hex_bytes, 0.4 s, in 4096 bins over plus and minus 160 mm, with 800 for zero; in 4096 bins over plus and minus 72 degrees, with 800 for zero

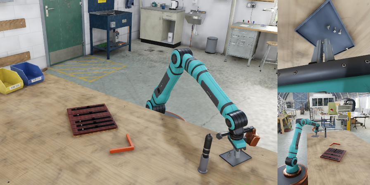R 556 829 1036, 24 97 4, -10 -1 99, 6. Base. Camera 858, 2 43 90, 100 -5 0

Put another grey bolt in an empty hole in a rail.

77384C82089388BB55F80800800800
